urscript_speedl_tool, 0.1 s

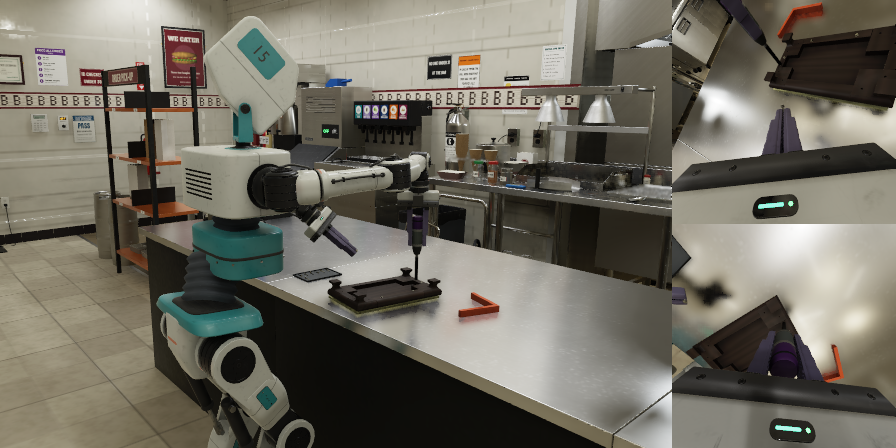R 262 426 1784, 0 100 0, 99 0 -15, 33. L 55 477 1858, 76 65 -8, -42 40 -81, 2. Base. Camera 588, 0 20 98, 100 0 0

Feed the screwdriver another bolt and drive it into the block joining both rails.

speedl(in_tool([0.000, 0.000, 0.000, 0.00, 0.00, 0.00]), a=5) # right
rq_move(255) # right
speedl(in_tool([0.000, 0.000, 0.000, 0.00, 0.00, 0.00]), a=5) # left
rq_move(255) # left
set_base([0.000, 0.000, 0.00])
